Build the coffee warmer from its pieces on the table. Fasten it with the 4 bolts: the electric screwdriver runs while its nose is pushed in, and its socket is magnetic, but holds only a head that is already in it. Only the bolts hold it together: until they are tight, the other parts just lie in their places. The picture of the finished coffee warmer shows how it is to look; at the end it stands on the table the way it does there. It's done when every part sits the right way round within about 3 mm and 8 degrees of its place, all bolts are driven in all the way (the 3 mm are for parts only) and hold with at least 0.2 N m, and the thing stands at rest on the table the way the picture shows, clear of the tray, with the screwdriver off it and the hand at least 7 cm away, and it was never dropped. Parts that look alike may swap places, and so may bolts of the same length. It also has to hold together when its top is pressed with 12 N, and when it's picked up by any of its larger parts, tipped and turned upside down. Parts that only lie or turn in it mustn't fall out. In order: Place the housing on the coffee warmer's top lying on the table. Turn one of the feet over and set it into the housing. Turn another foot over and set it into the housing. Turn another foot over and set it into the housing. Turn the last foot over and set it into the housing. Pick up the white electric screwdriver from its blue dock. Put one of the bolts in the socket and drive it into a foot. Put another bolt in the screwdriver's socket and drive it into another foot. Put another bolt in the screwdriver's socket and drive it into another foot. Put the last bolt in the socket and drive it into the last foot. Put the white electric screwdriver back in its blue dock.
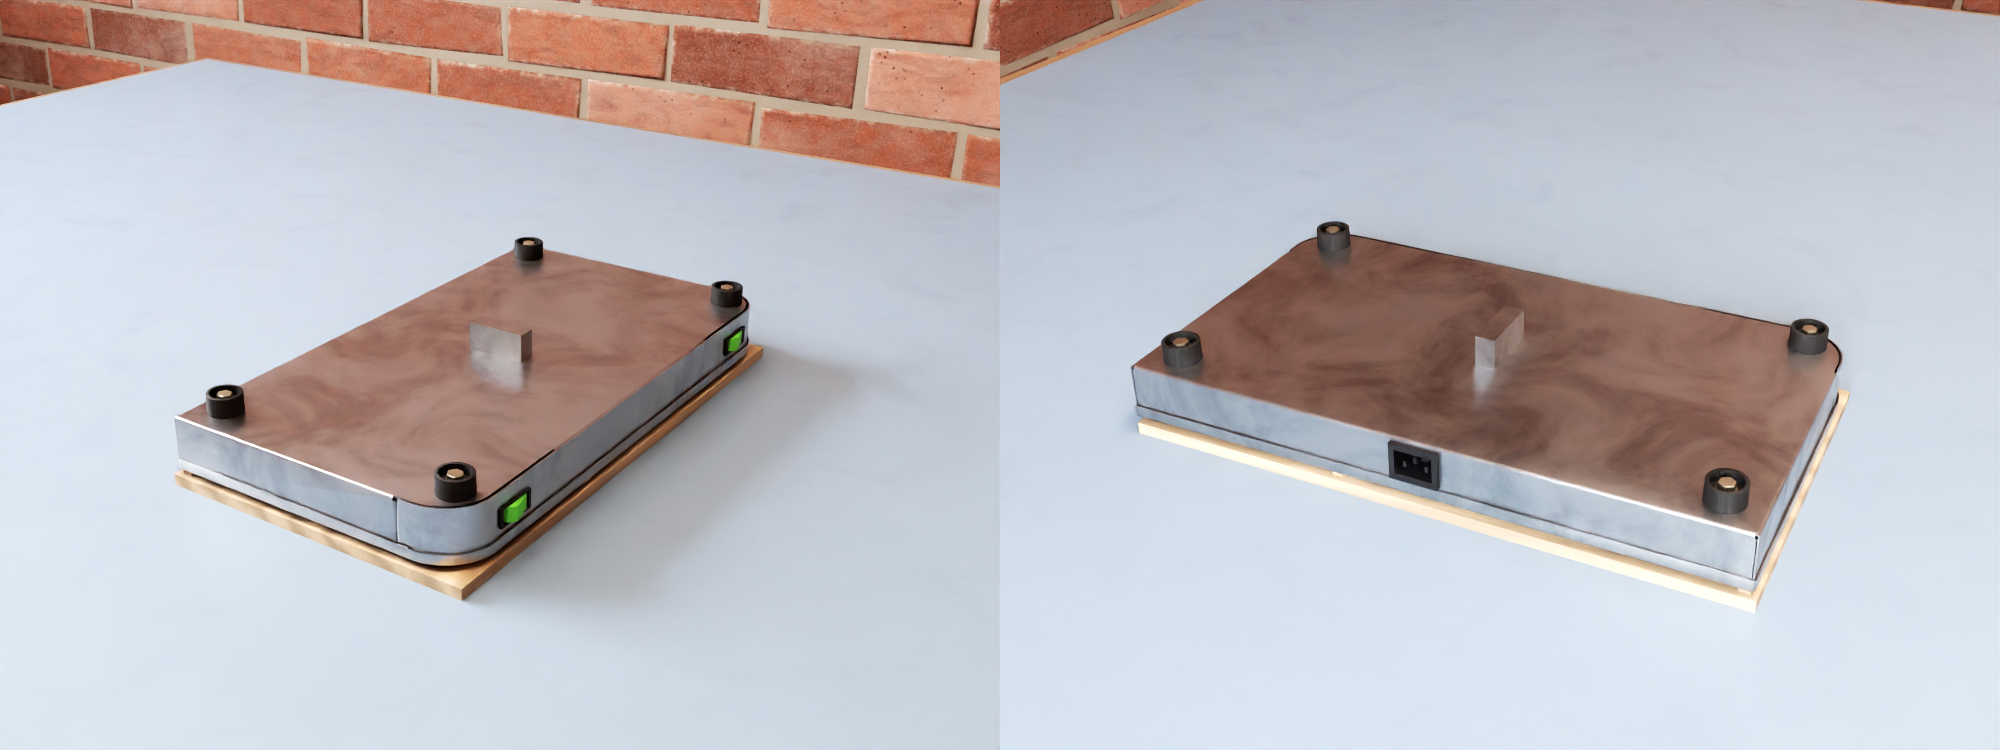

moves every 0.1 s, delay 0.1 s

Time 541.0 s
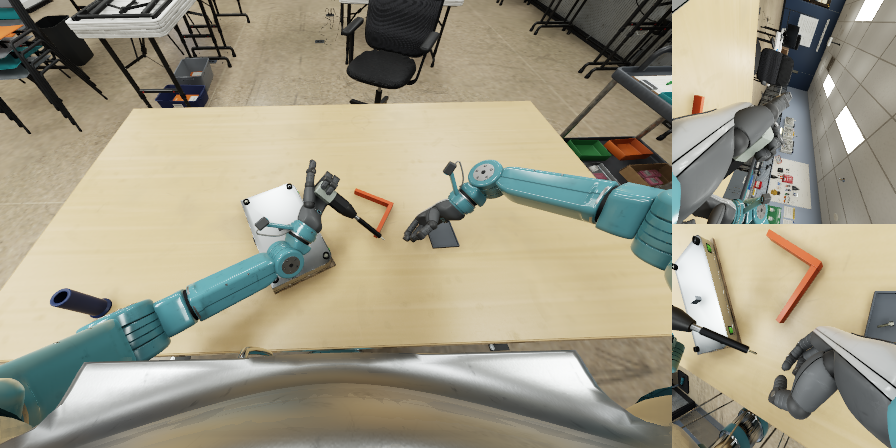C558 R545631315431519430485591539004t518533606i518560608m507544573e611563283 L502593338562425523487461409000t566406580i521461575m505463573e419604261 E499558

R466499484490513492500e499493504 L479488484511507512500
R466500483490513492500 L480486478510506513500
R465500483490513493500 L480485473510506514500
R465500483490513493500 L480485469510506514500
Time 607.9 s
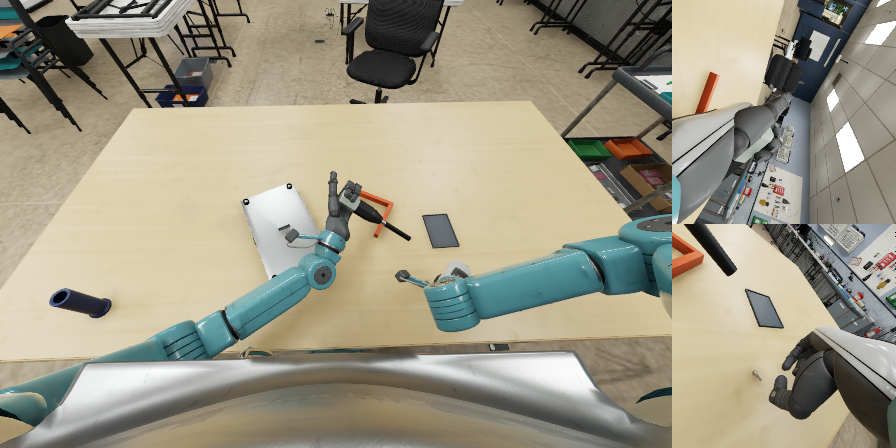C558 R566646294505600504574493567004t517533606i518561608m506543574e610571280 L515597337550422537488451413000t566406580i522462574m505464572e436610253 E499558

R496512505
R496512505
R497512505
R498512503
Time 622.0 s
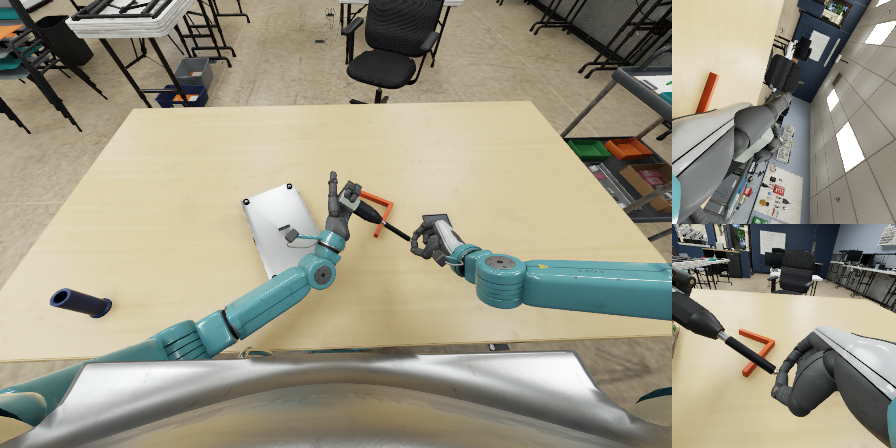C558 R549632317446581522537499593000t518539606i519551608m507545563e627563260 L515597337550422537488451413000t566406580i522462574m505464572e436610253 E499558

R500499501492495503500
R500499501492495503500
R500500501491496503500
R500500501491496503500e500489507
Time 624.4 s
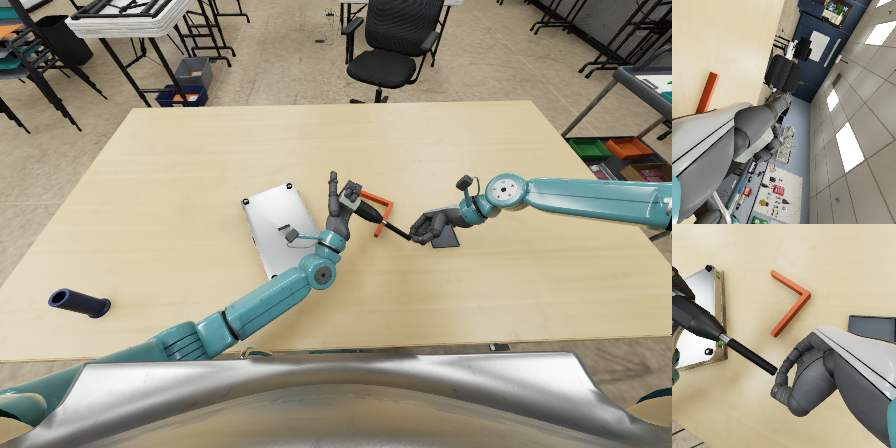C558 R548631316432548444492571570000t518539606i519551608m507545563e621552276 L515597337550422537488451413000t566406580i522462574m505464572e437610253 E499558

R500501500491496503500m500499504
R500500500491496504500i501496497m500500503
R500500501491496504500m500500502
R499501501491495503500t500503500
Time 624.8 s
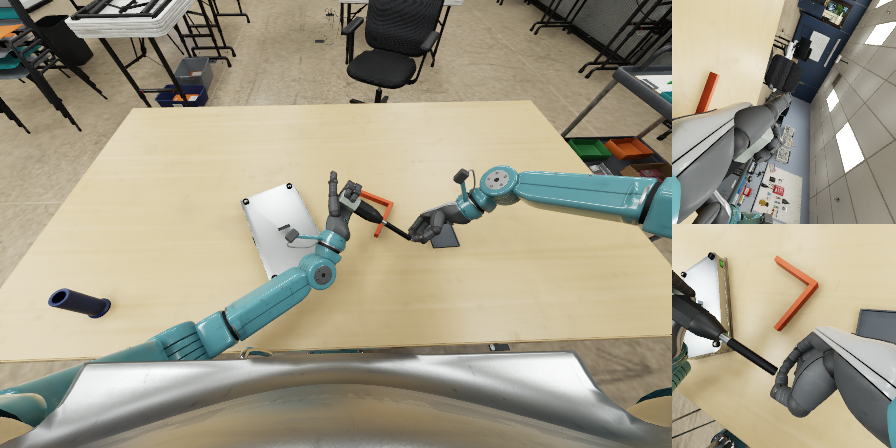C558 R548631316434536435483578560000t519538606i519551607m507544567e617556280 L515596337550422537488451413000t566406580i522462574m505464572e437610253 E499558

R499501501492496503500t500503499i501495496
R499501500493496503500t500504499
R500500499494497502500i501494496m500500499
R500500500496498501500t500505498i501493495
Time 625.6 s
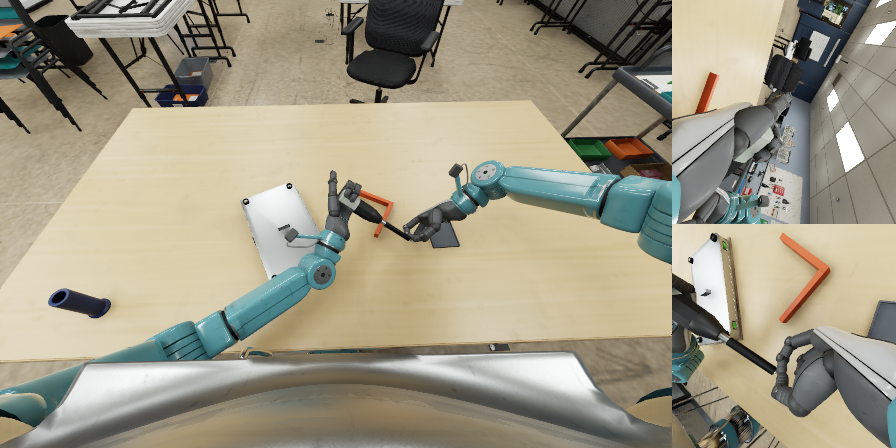C558 R548631315438521425474585545000t517539606i523548606m507544566e611561285 L515596337550422537488451413000t566406580i522462574m505465572e436610253 E499558

Rt502509496i500494496m500500498
Rt502510495i501493495
Rt502507497i501493496
Rt502504498i501496498
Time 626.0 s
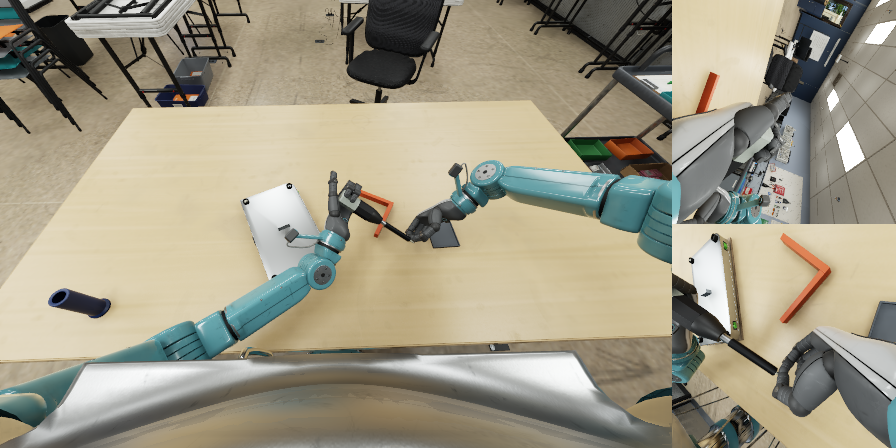C558 R548630315438521425474585546000t517540606i520549607m507545564e611560285 L515597337550422537488451413000t566406580i522462574m505465571e436610253 E499558

Rt502503499m500500502
R501501500t501502499i500499499
R502501501t501498500i499504500m500499506
R505501502t500495500i498510500m499500506
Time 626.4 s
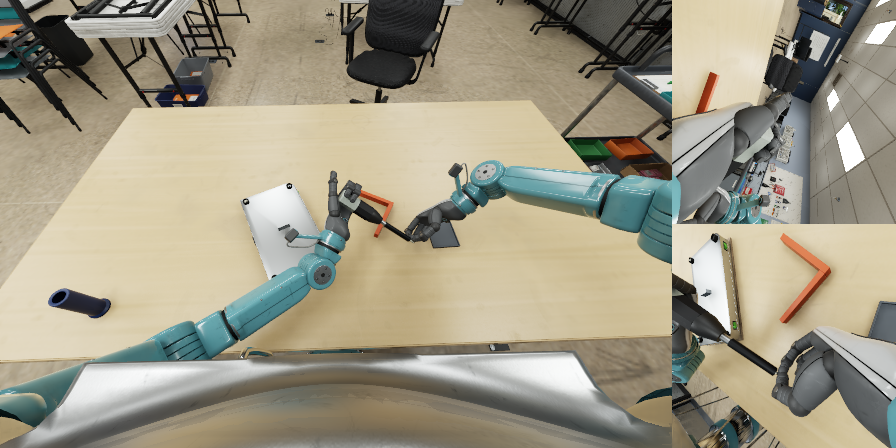C558 R548631315438521425474585546000t517539606i521549607m507545566e611561285 L515596337550422537488451413000t566406580i522462574m505465571e436610253 E499558

R508502502t500494501i498510501m499500506
R510502502t500496500m500500505
R509501502
R506501502
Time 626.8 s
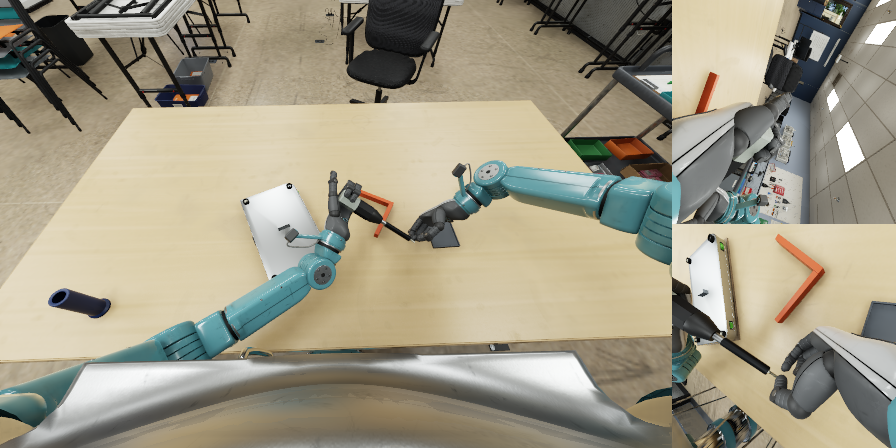C558 R551631316438521425474585546003t517534607i518559608m506544572e611561284 L515596337550422537488451413000t566406580i522462574m505465572e436610253 E499558

R503500500
hold
R500500500
hold
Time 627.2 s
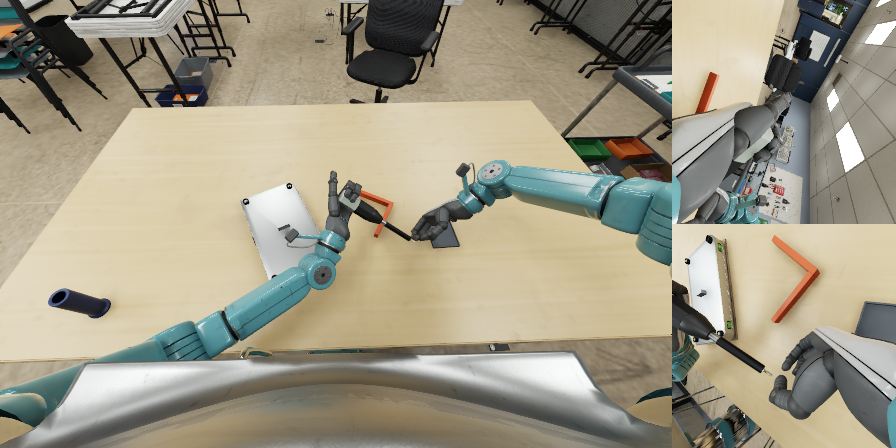C558 R553631317438521425474585546004t518534606i518560608m507544574e611561284 L515596337550422537488451413000t566406580i522462574m505465572e436610253 E499558

hold
hold
hold
hold
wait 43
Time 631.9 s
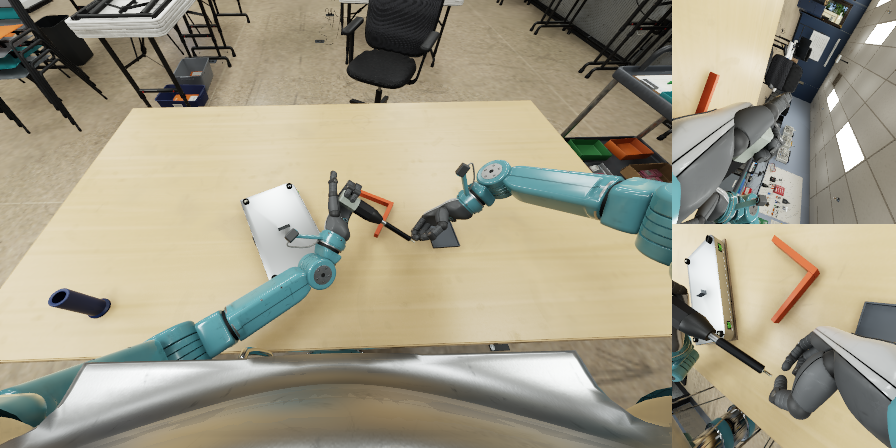C558 R553632317438521425474585546004t518534606i518560608m507544574e611561284 L515596337550422537488451413000t566406580i522462574m505465572e436610253 E499558

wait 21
R502500501 L499499501
R505500503 L497498502e498496501
R508499505 L493496503
R510499507501499499500 L490495503500500501500
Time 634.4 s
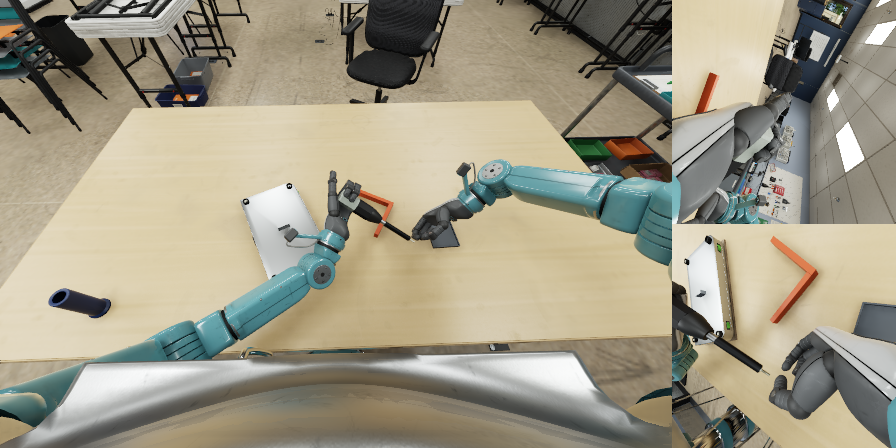C558 R554632317438521425474585546004t518534606i518560608m507544574e610561285 L514596337550422537488451413000t566406580i522462574m505465572e436610253 E499558

R511499508504499497500 L489492505500500504500
R510497509508499495500 L489487507500500507500
R507497507511499493500 L489484508500500510500
R504496505513498491500 L490482509501501514500
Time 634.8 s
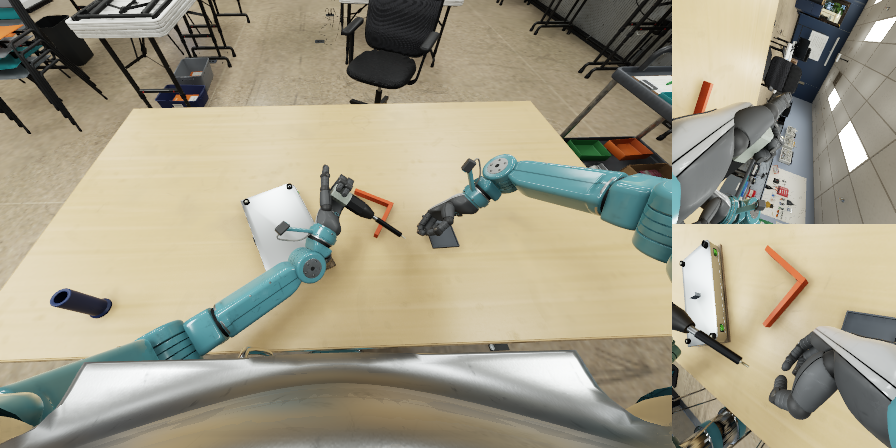C558 R558632321439528425477583550004t518534606i518560608m507544574e611560285 L510594340554425537491451413000t566406580i522462574m505465572e432610253 E499558

R502496504515497490500e513479495 L490482511502502516500
R500495504516497489500 L490483512502502517500
R500495503516498489500 L489485514503503517500
R501496503516498490500 L487488515503504517500
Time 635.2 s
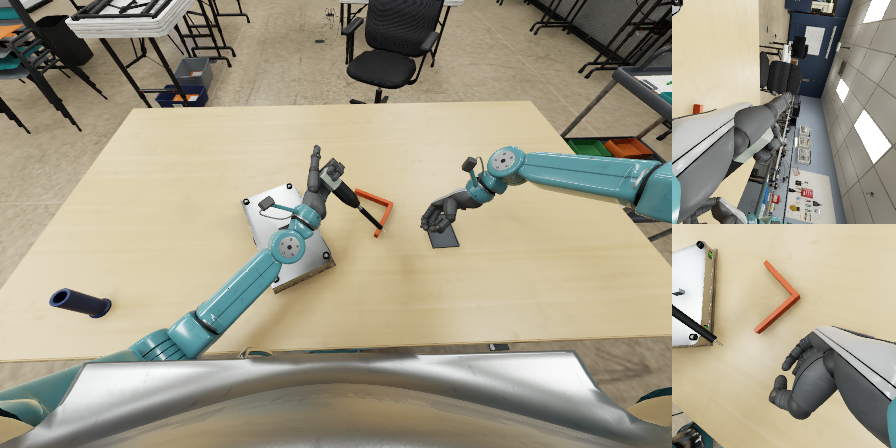C558 R559631323448551432486574566004t518534606i518560608m507544574e616552283 L507587344571438534500452412000t566406580i522462574m505465572e432611249 E499558

R500497504516497490500 L484491518504504517500
R499497504516497489500 L482494521505505516500
R500496503516498489500 L482496522506506515500
R500497503516498489500 L481497523507507514500
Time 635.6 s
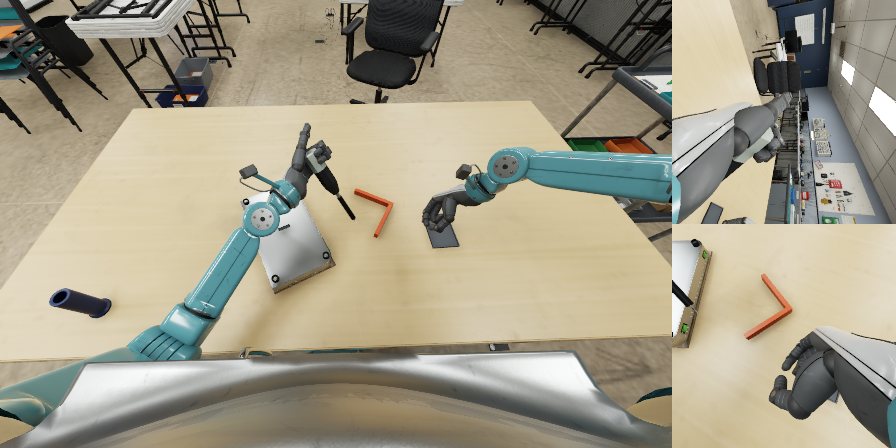C558 R560630325460573445494558581004t518534606i518560608m507544574e619546280 L501583351586455525505459409000t566406580i522462574m505465572e429609254 E499558

R500497503516497489500 L480499523507507513500
R500498503516497489500 L478500523508507512500
R500498502517497490500 L480500521510508511500
R500498502517497490500 L480499519511509512500
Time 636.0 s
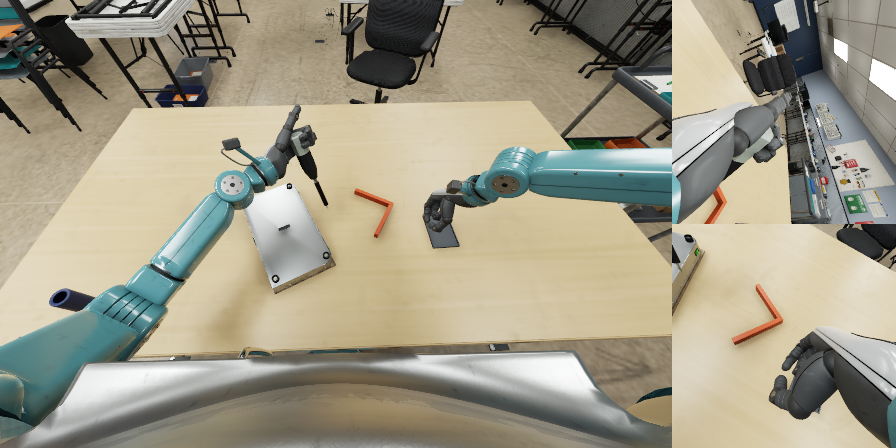C558 R561630327474589462498538592004t518534606i518560608m507544574e621542279 L493583360594469511502470405000t566405580i522462574m505465572e418601266 E499558

R500498503516498489500e500501499 L478500517512509512500
R500499504516498489500 L477500515512508511500
R500499502515498490500 L480501512511508510500
R500499501513498492500 L484505510510507509500
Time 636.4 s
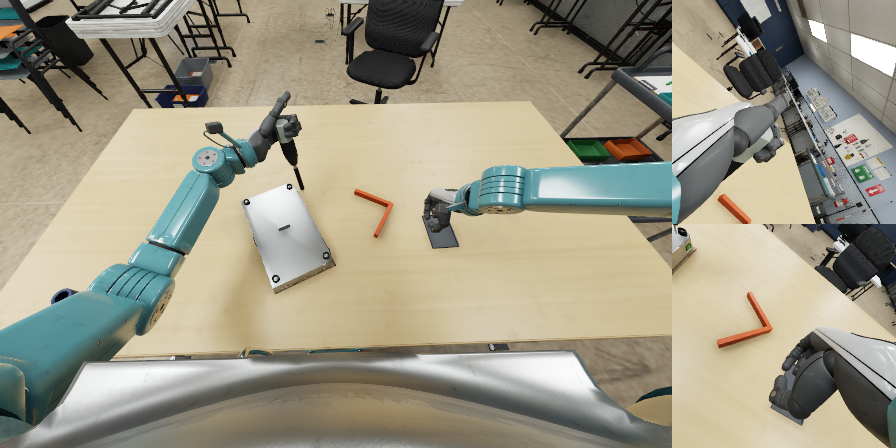C558 R561630329490598484499516599004t518534606i518560608m507544574e621543278 L484585367599484495493486401000t566405580i522462574m505465572e421596275 E499558

R500499502509498494500 L489507507508505507500
R500499501506499496500 L493509504505503505500
L496508502
R500500500 L499507501
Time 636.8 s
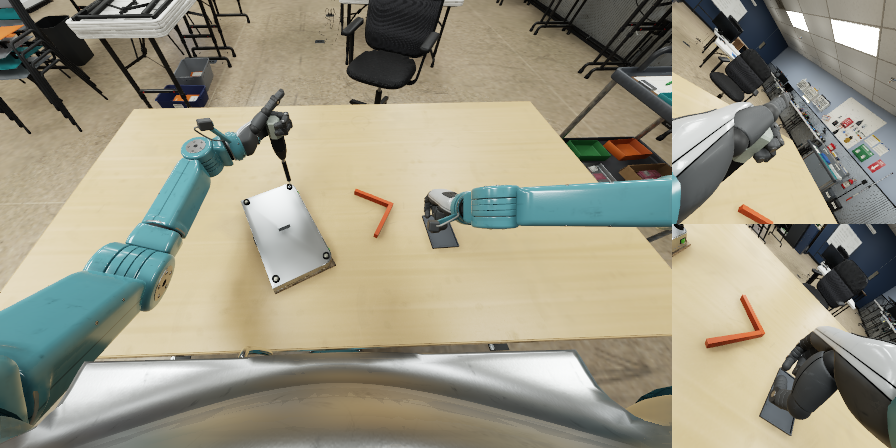C557 R560627334499600498496502600004t518534606i518560608m507544574e621543282 L477585372599494487487497401000t566405580i522462574m505465572e422588282 E499558

hold
hold
L500500500
L500500500501500501500
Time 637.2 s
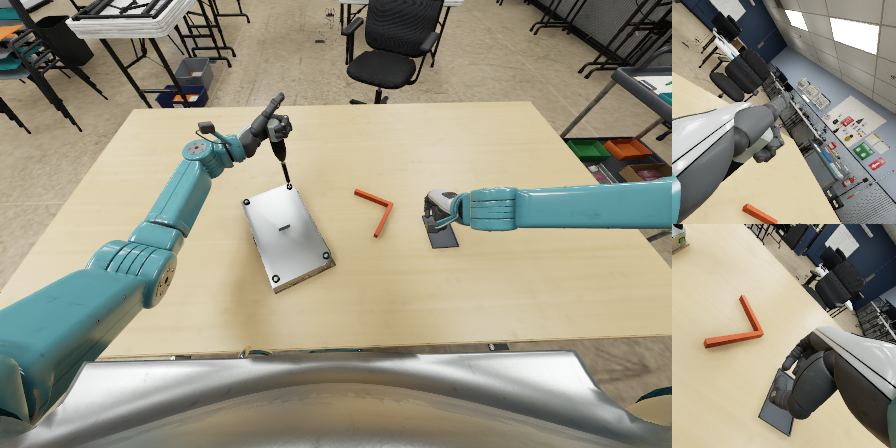C557 R560627334500600499496501600004t518534606i518560608m507544574e620543283 L477587372599494487487497401000t566405580i522463574m505465572e422588282 E499558

hold
L500499500
R500499500501500500500
hold
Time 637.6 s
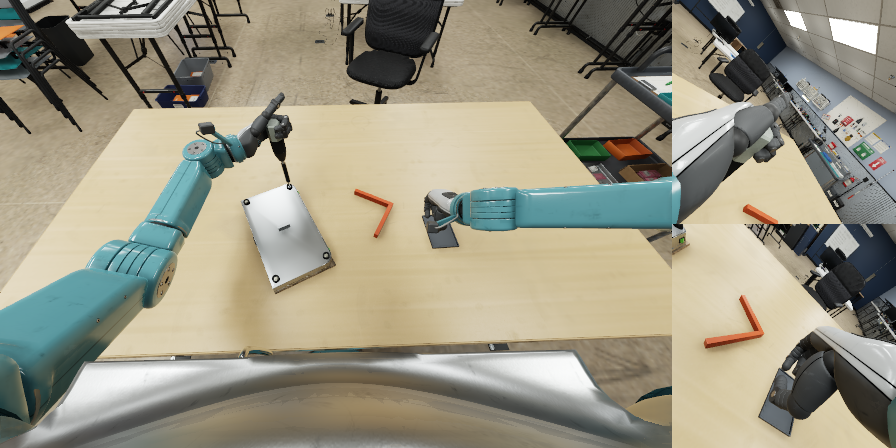C557 R560627334500600499496501600004t518534606i518560608m507544574e620543283 L477587372599495487487498401000t566405580i522463574m505465572e422588283 E499558

hold
hold
hold
hold
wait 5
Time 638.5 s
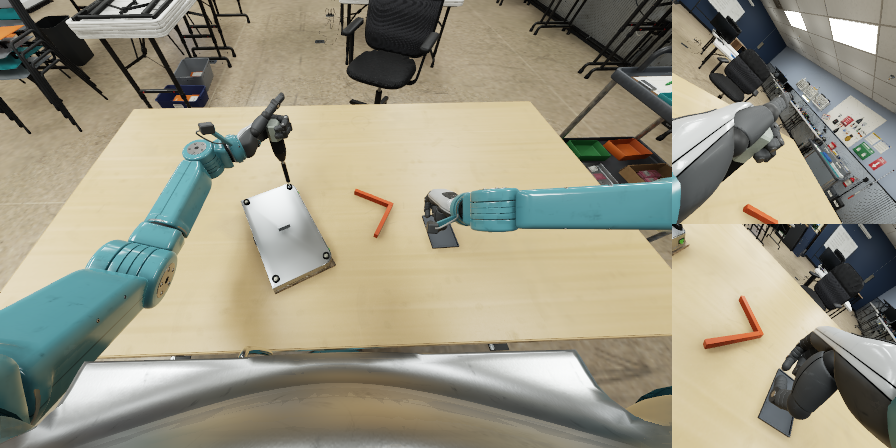C557 R560627334500600500496500600004t518534606i518560608m507544574e621543282 L477587372599495487487498401000t566405580i522463574m505465572e422588282 E499558

hold
hold
hold
hold
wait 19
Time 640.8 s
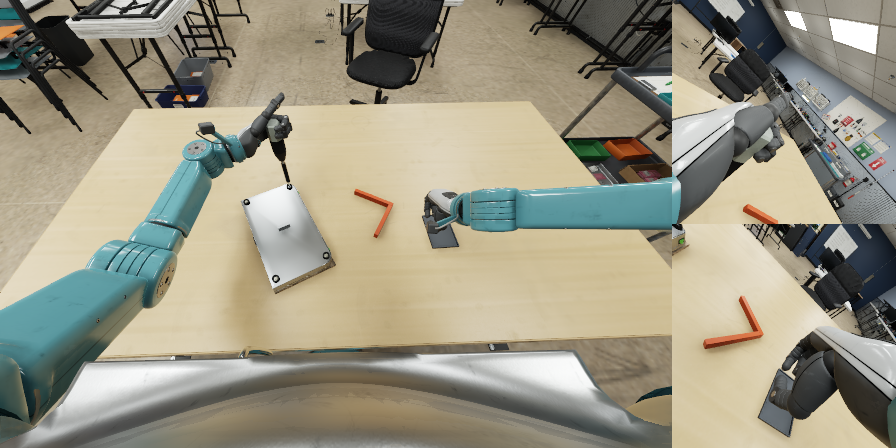C557 R560627334500600500496500600004t518534606i518560608m507544574e621543282 L477587372599495487487498401000t566405580i522463574m505465572e422588282 E499558

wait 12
L500500500
L499502501
L499503502
L499504503
L500504502
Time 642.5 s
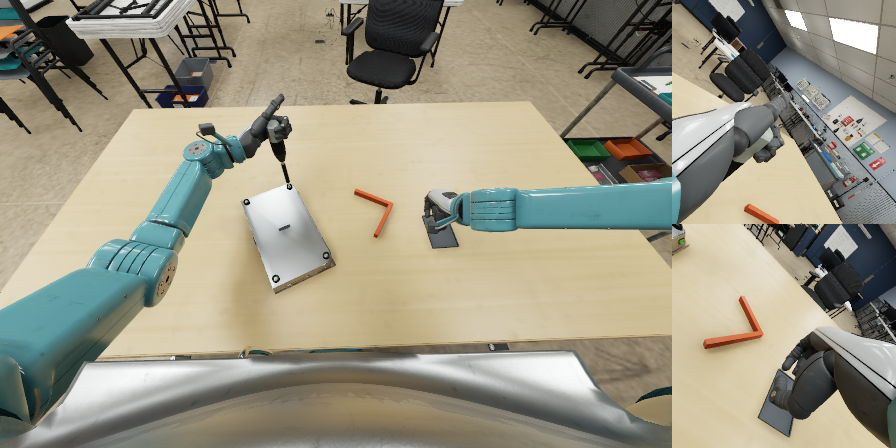C557 R560627334500600500496500600004t518534606i518560608m507544574e621543282 L476588372599495487487498401000t566405580i522463574m505465571e423587283 E499558

L500504501
L500502500
hold
hold
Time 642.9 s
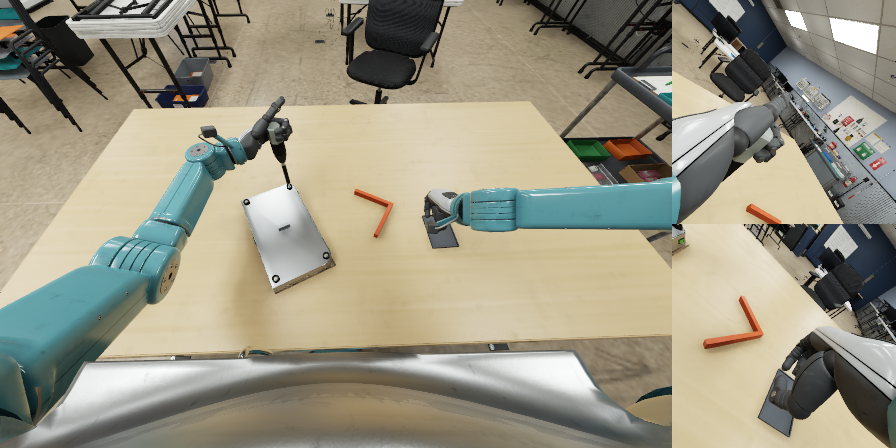C557 R560627334500600500496500600004t518534606i518560608m507544574e621543282 L476590373599495487487498401000t566405580i522463574m505465571e424587284 E499558

hold
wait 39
L500500500
hold
L500501500
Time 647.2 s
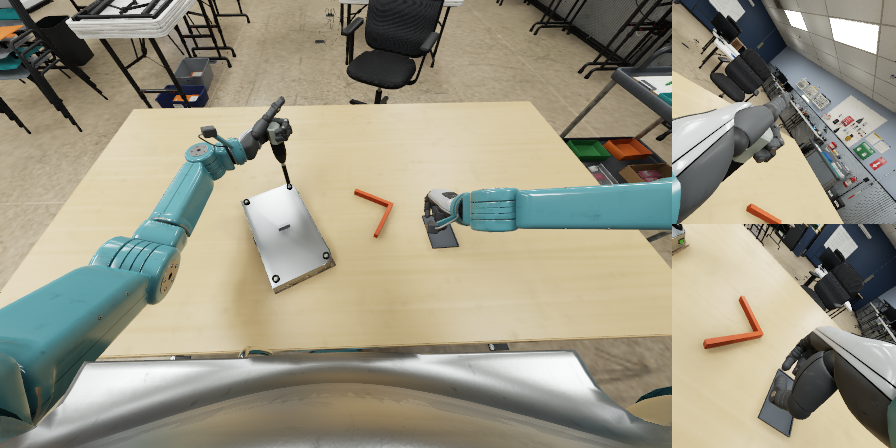C557 R560627334500600500496500600004t518534606i518560608m507544574e621543282 L476590373599495487487498401000t566405580i522463574m505465571e424587284 E499558

hold
L500501499
hold
hold
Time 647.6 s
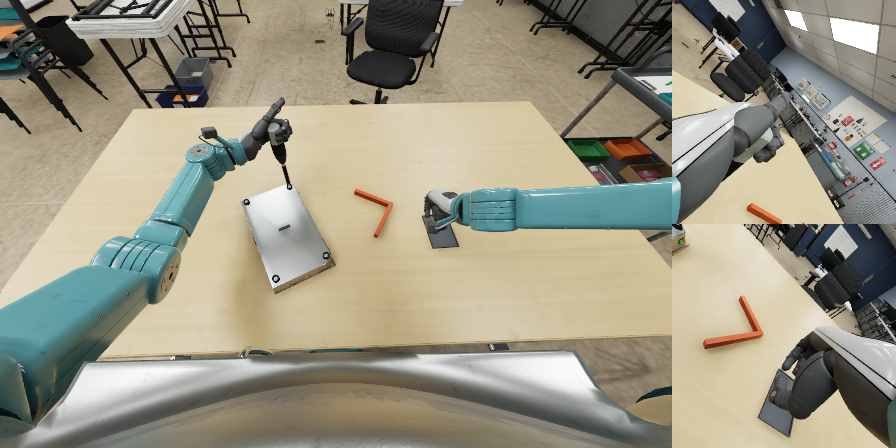C557 R560627334500600500496500600004t518534606i518560608m507544574e621543282 L476590373599495487487498401000t566405580i522463574m505465571e424587284 E499558

L500500500
hold
hold
hold
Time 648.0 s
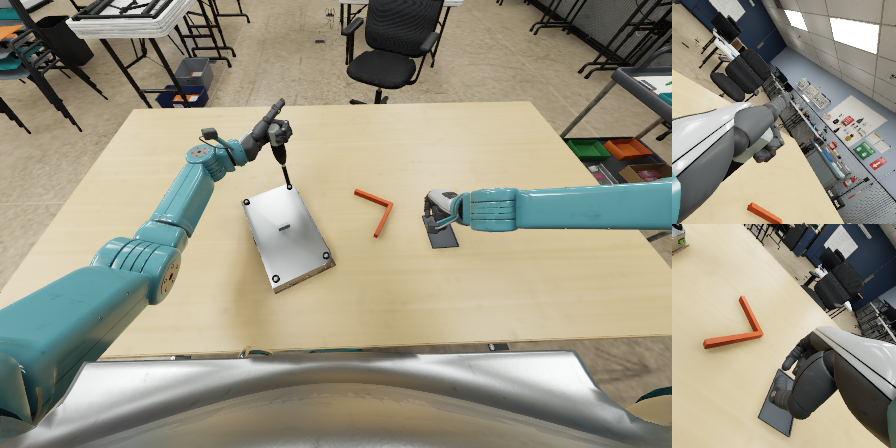C557 R560627334500600500496500600004t518534606i518560608m507544574e621543282 L476591373599495487487498401000t566405580i522463574m505465571e424587284 E499558

L500500501
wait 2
L500500500
L501501501
hold
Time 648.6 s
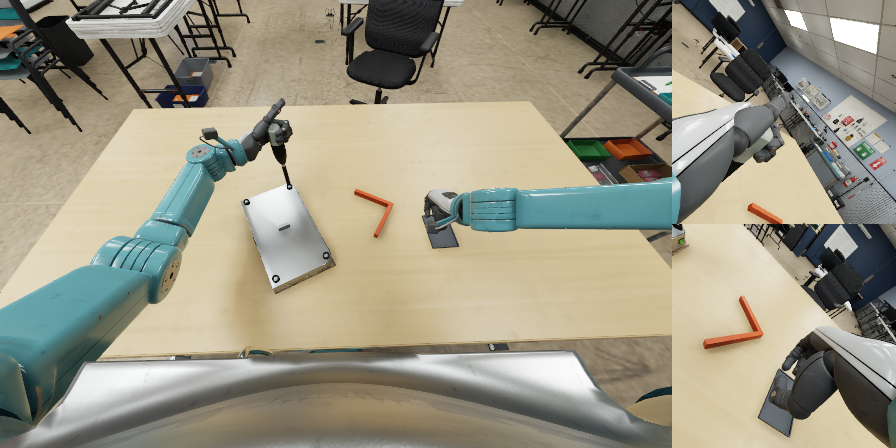C557 R560626334500600500496500600004t518534606i518560608m507544574e621543282 L476591373599495487487498401000t566405580i522463574m505465571e424587284 E499558

L501501501
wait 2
L500500500
hold
L500500500
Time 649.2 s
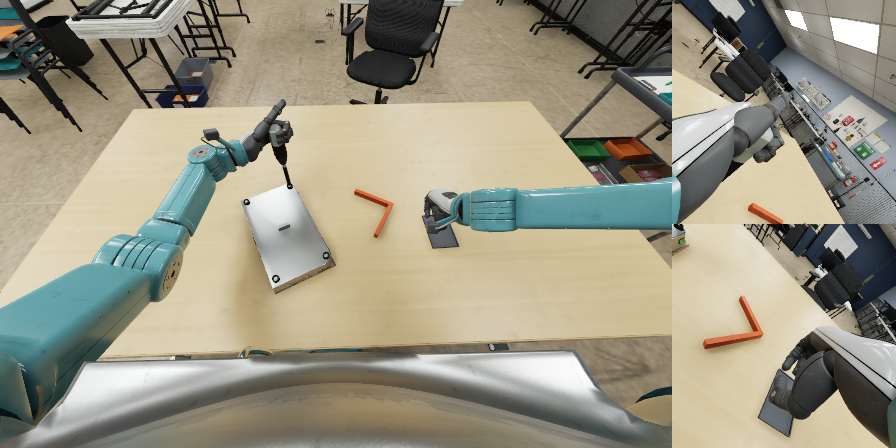C557 R560627334500600500496500600004t518534606i518560608m507544574e621543282 L477592373599495487487498401000t566405580i522463574m505465571e425586284 E499558

L500500500
L500501500
L500501500
L500501500
L500501500
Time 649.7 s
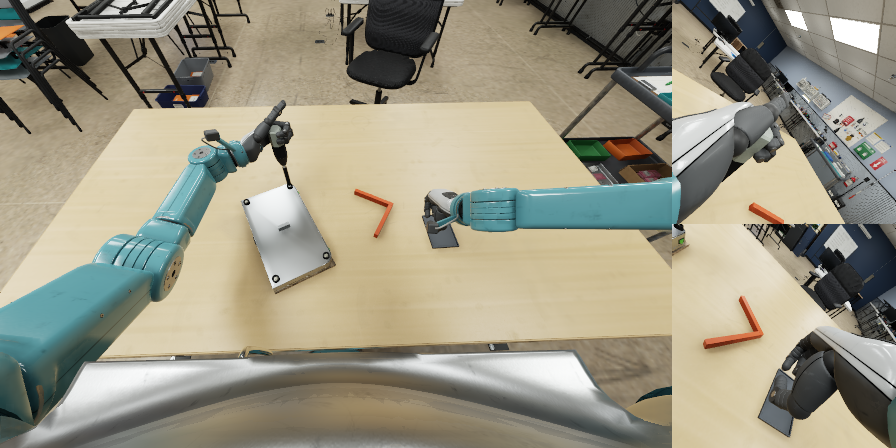C557 R560627334500600500496500600004t518534606i518560608m507544574e621543282 L476592373599495487487498401000t566405580i522463574m505465571e425586285 E499558

L500502500
hold
hold
hold
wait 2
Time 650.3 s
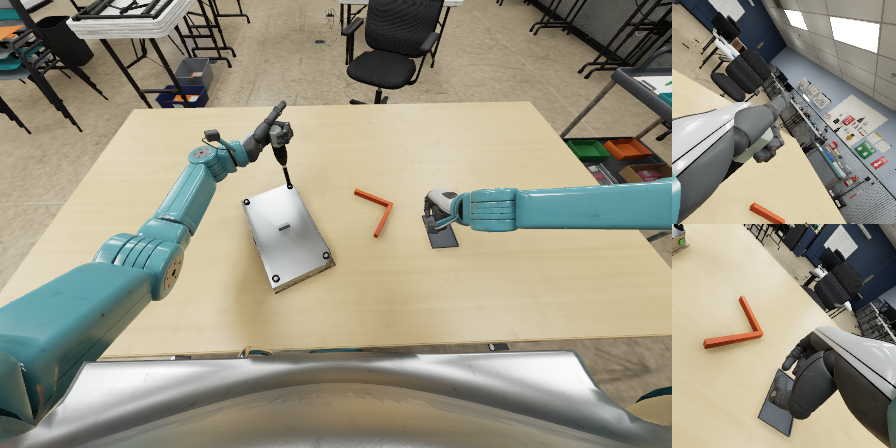C557 R560627334500600500496500600004t518534606i518560608m507544574e620543283 L476593374599496487487498401000t566405580i522463574m505465572e425586285 E499558

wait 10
L500503500
L500505500
L500505500
L500505500
L500505500
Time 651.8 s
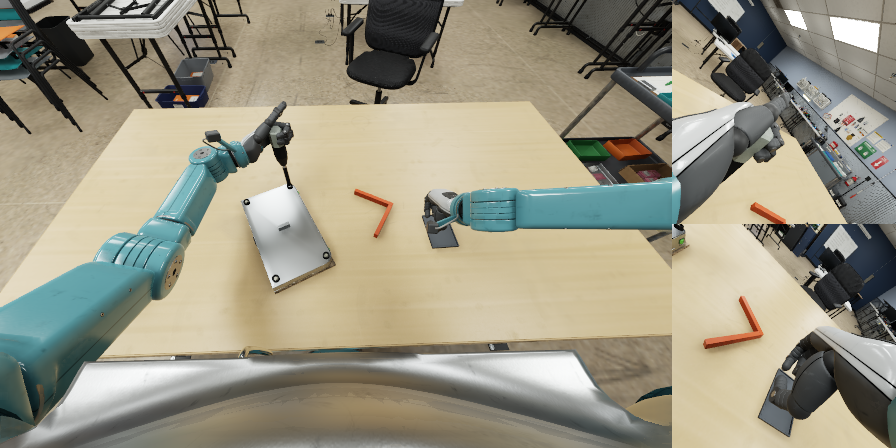C557 R560626334500600500496500600004t518534606i518560608m507544574e620543283 L476593374599496487487498401000t566405580i522463574m505465572e425586285 E499558

L500505499
L499506499
hold
L500505500
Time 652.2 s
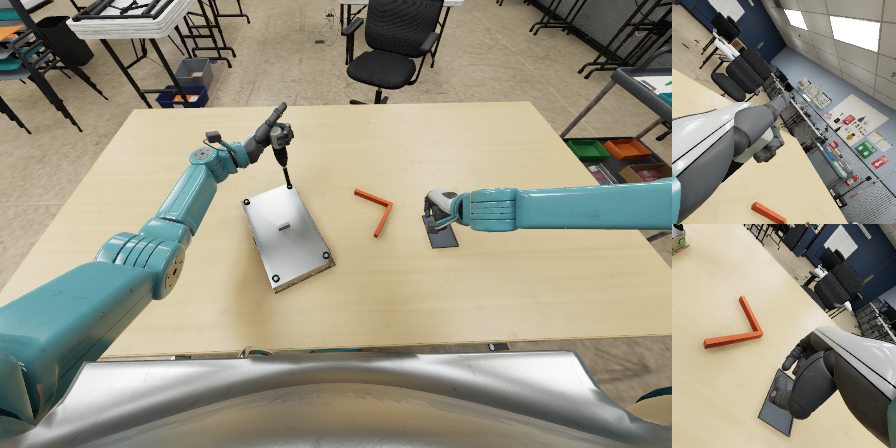C557 R560626334500600500496500600004t518534606i518560608m507544574e620543283 L476594374599496487487498401000t566405580i522463574m505465572e426586285 E499558

L500506500
hold
hold
L499506500
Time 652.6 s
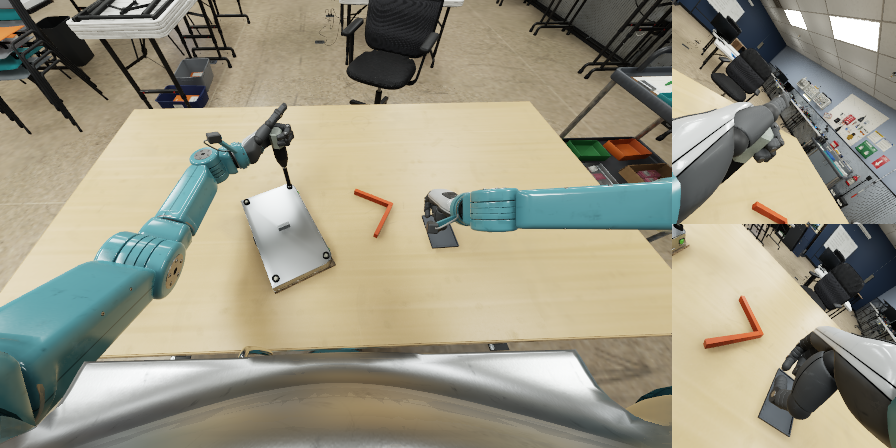C557 R560626334500600500496500600004t518534606i518560608m507544574e620543283 L476594374599496487487498401000t566405580i522463574m505465572e426586286 E499558

hold
L500506499
L499506499
L499506499
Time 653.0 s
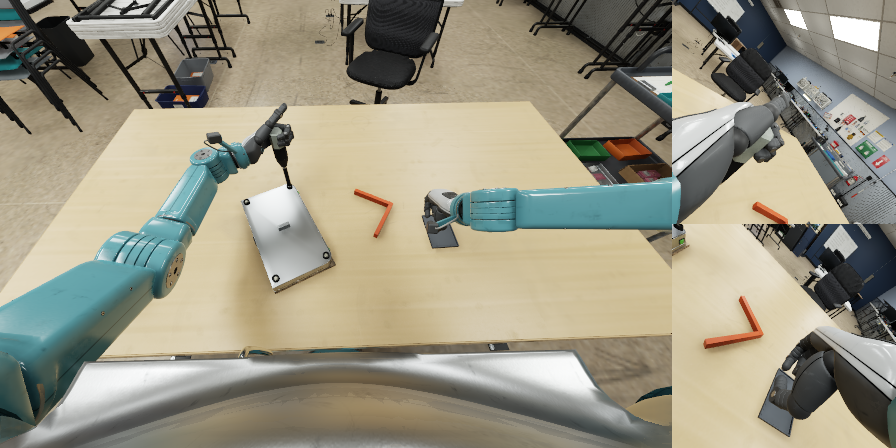C557 R560626334500600500496500600004t518534606i518560608m507544574e620543283 L477594374599496487487498401000t566405580i522463574m505465572e426586286 E499558

L499506500
L499507500
hold
hold
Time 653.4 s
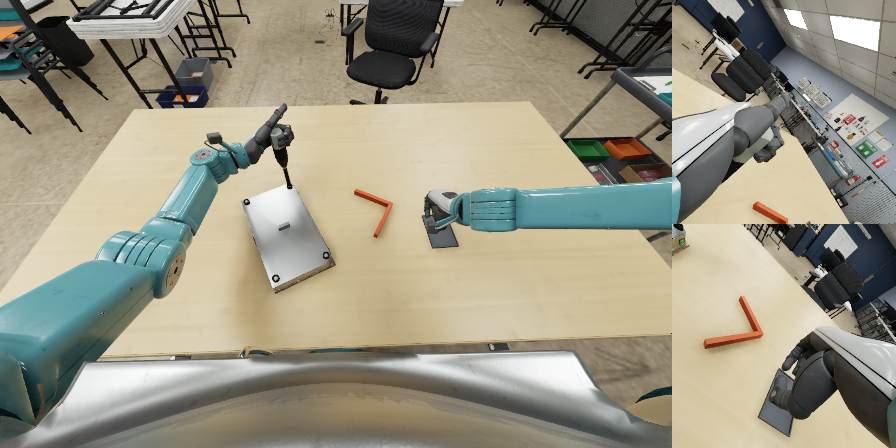C557 R560626334500600500496500600004t518534606i518560608m507544574e620543283 L477595374599497487487498401000t566405580i522463574m505465572e426586286 E499558

hold
hold
hold
L499507499
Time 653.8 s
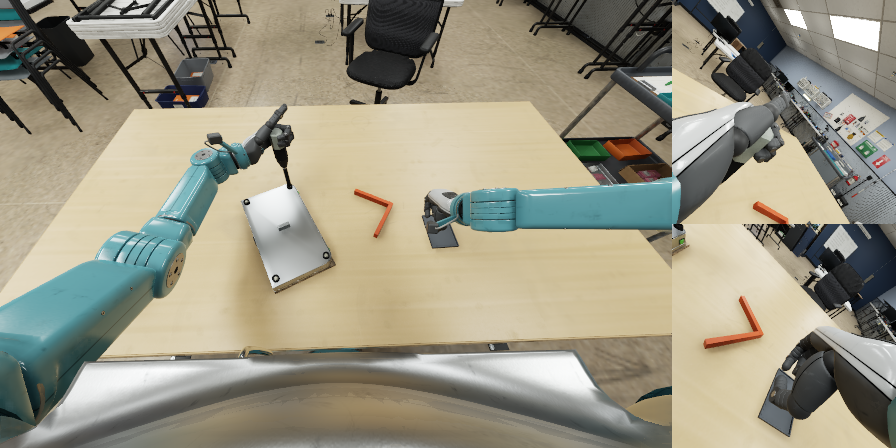C557 R560626334500600500496500600004t518534606i518560608m507544574e620543283 L477595374599497487487498401000t566405580i522463574m505465572e426586286 E499558

hold
hold
hold
hold
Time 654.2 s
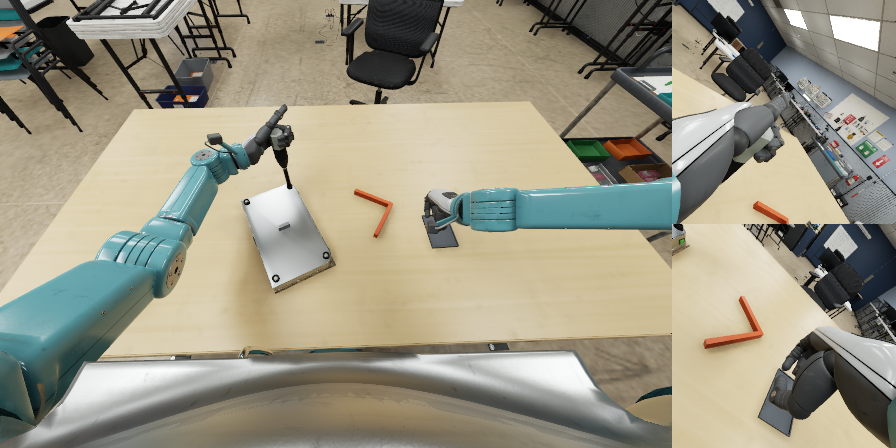C557 R560626334500600500496500600004t518534606i518560608m507544574e620543283 L477595374599497487487498401000t566405580i522463574m505465572e426586286 E499558

L499507499
hold
hold
hold
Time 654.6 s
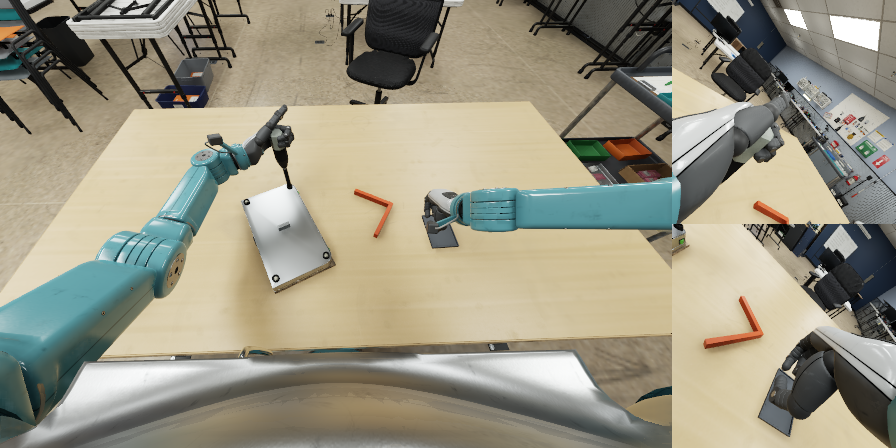C557 R560626334500600500496500600004t518534606i518560608m507544574e620543283 L477595374599497487487498401000t566405580i522463574m505465572e426586286 E499558

L499507500
hold
hold
Li500499493
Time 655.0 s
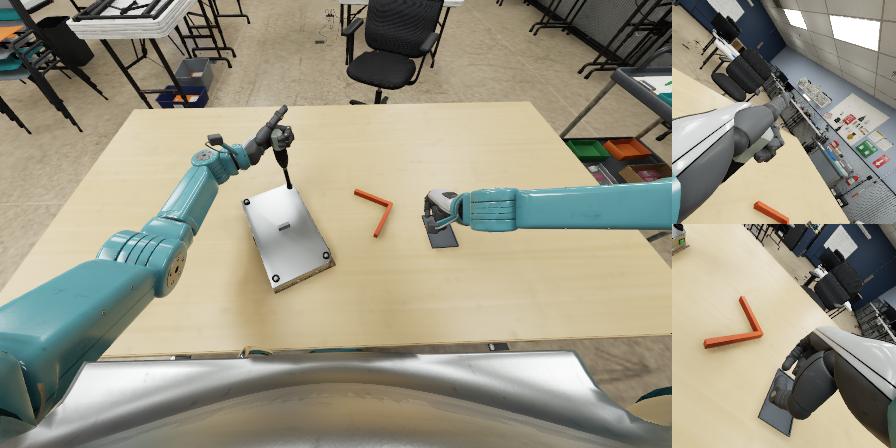C557 R560626334500600500496500600004t518534606i518560608m507544574e620543283 L477595374599497487487498401000t566405580i522462574m505465572e426586286 E499558

Lm500498492
hold
L499507499
hold
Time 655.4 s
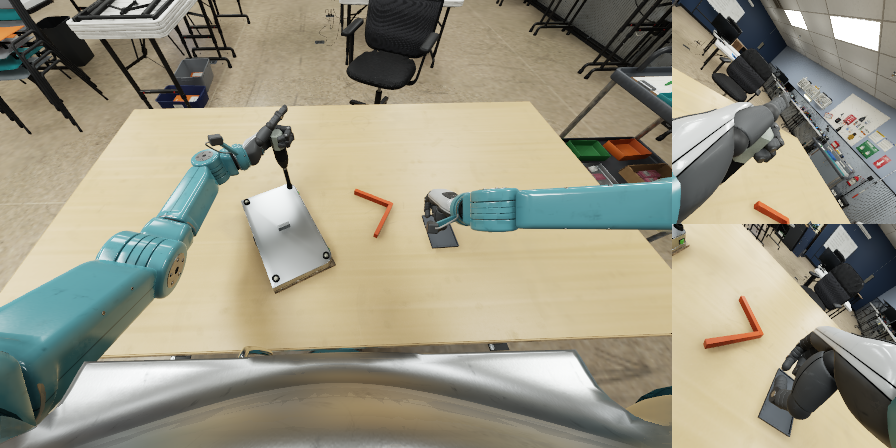C557 R560626334500600500496500600004t518534606i518560608m507544574e620543283 L477596374599497488488498401000t566406580i522463573m505465572e426586286 E499558

Lm500497492
hold
hold
Le532508501
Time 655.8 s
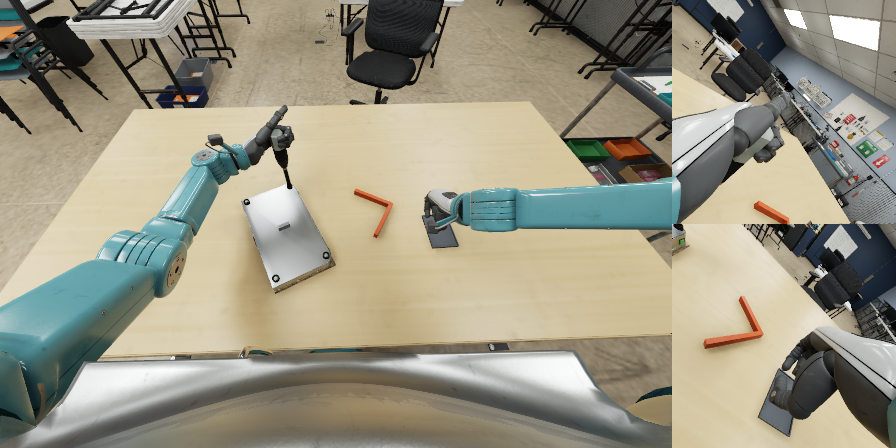C557 R560626334500600500496500600004t518534606i518560608m507544574e620543283 L477596374599497487487499401000t566406580i522463573m505465571e426586286 E499558

hold
hold
hold
hold
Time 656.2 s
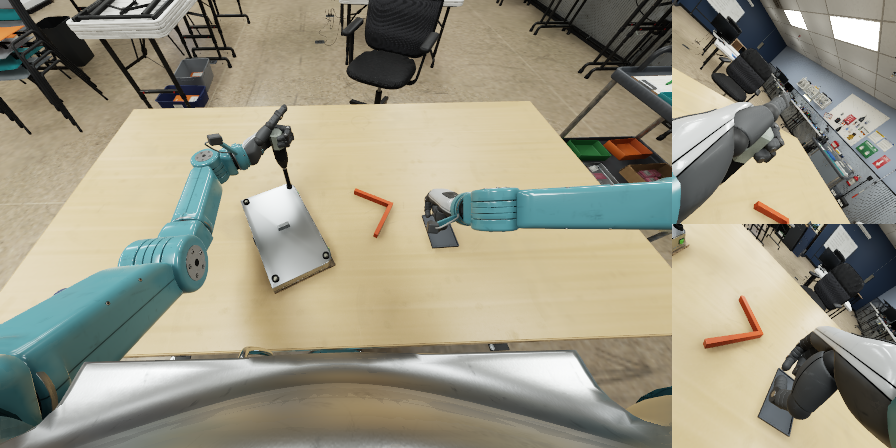C557 R560626334500600500496500600004t518534606i518560608m507544574e620543283 L476595374599497487487498401000t566405580i522463573m505465571e434587286 E499558

hold
hold
hold
hold
